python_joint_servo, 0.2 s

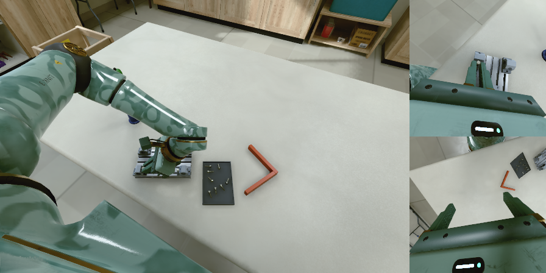R joints 134 45 -91 113 -101 128 -154, 369 -183 467, 1 0 -100, 0 100 0, 110. L joints 82 44 -120 108 -149 124 150, 306 343 56, -35 60 -72, 87 50 -1, 8. Torso joints 335. Base. Camera 132 38 603, 53 31 -79, 50 -87 0
right.servo_j([2.335, 0.780, -1.584, 1.972, -1.767, 2.229, -2.682])
right.gripper.move(0.110)
left.servo_j([1.427, 0.759, -2.094, 1.883, -2.599, 2.156, 2.614])
left.gripper.move(0.008)
torso.move(0.335)
base.move(0.000, 0.000, 0.000)

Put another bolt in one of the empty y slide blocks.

left.servo_j([1.423, 0.761, -2.094, 1.880, -2.600, 2.152, 2.614])
left.gripper.move(0.000)
